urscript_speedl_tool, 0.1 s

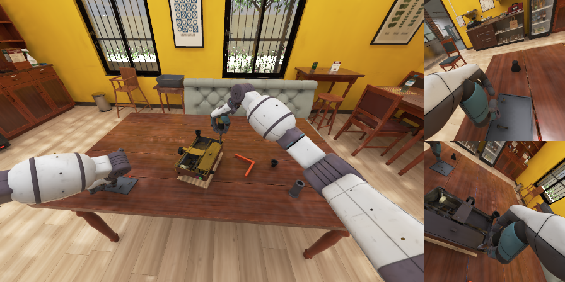R 50 448 678, 11 99 6, -86 7 50, 22, tips 21 31 153, 34 75 154, 8 73 153. L -539 632 418, -18 96 20, 92 8 39, 3, tips 24 -42 133, 27 -75 135, 8 -55 93. Base. Head 0 38. Camera 661, 0 62 79, 100 0 0

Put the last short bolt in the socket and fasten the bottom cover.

speedl(in_tool([0.001, 0.008, -0.012, 0.00, 0.00, 0.00]), a=5) # right
rq_move(239) # right
set_thumb([0.000, 0.000, 0.000]) # right
set_index([0.000, 0.000, 0.000]) # right
set_middle([0.000, 0.000, 0.000]) # right
speedl(in_tool([0.000, 0.000, 0.000, 0.00, 0.00, 0.00]), a=5) # left
rq_move(250) # left
set_thumb([0.000, 0.000, 0.000]) # left
set_index([0.000, 0.000, 0.000]) # left
set_middle([0.000, 0.000, 0.000]) # left
set_base([0.000, 0.000, 0.00])
set_head([0.00, 0.00])
